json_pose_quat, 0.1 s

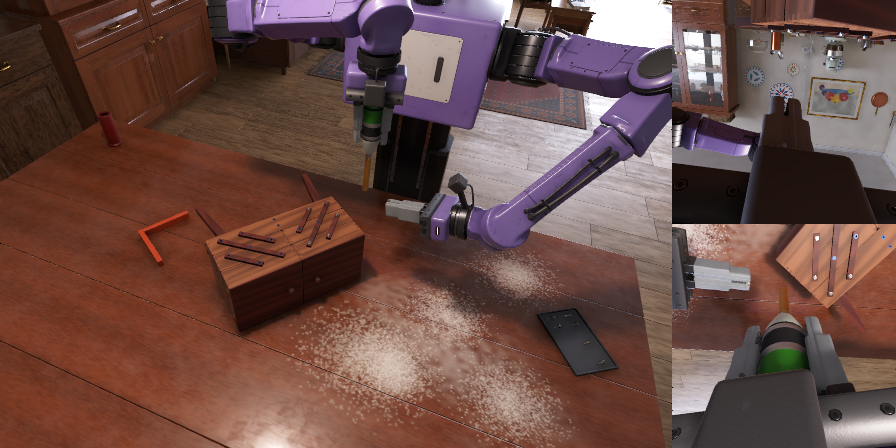R 424 2 381, 0 0 -100, 26 -97 0, 37. L 428 64 228, -11 -97 -21, 98 -13 11, 2. Base. Camera 1066 182 785, -68 -25 -69, -38 93 3
{"right": {"position": [0.424, 0.002, 0.381], "rotation": [0.002, 0.991, 0.132, 0.000], "gripper": 0.037}, "left": {"position": [0.428, 0.064, 0.228], "rotation": [0.445, 0.608, 0.485, -0.445], "gripper": 0.002}, "base": [0.000, 0.000, 0.000]}

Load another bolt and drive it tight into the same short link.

{"right": {"position": [0.425, 0.004, 0.382], "gripper": 0.027}, "left": {"position": [0.426, 0.031, 0.231], "rotation": [0.439, 0.563, 0.505, -0.486], "gripper": 0.000}}
